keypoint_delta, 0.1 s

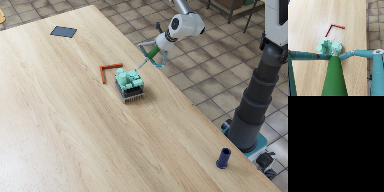R 27 920 1131, -47 84 27, 88 44 16, 21, tips 0 -18 165, 13 7 164, -16 8 166. Base. Camera 1141, 1 72 69, 100 -1 0

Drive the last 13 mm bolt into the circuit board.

R422478517552532491529512479t500518489i481489485m520487485 B500500500
